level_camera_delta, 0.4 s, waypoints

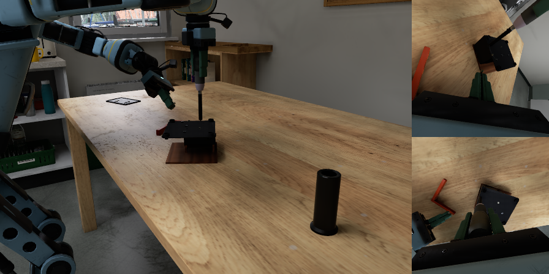R -22 133 1007, -1 100 0, 49 0 -87, 35. L -123 251 1115, 46 58 -67, -48 -47 -74, 2. Base. Camera 356, -1 31 95, 100 2 0

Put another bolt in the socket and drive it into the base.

R500504500500500500465 L543493417511525457498
